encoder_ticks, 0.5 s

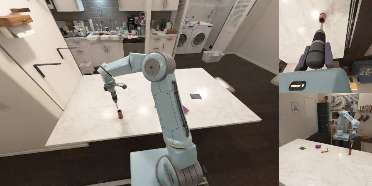R joints -10 37 38 89 -46 74 -58, 511 305 1084, 0 -1 -100, -100 -3 0, 38. Torso joints 578. Base. Camera 21 175 1569, 71 -8 -70, -12 -99 0
1936,2470,2485,3064,1527,2890,1385,38,578,0,0,2048

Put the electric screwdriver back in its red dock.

1928,2474,2483,3057,1525,2891,1389,28,578,0,0,2048
